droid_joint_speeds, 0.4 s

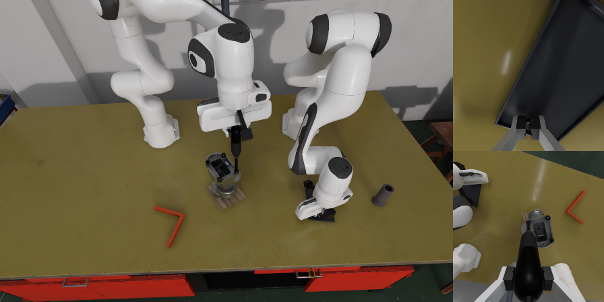R joints 8 -6 35 115 3 69 27, 445 12 392, 1 0 -100, 25 -97 1, 32. L joints 7 26 -2 141 3 12 21, 525 319 18, 0 0 -100, -32 95 0, 6. Camera 969 -6 884, -67 -2 -74, 2 100 -4

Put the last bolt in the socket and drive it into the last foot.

[0.00, 0.00, 0.00, 0.00, 0.00, 0.00, 0.00, 0.99, 0.02, -0.03, 0.00, 0.08, 0.00, -0.04, 0.02, 0.94]
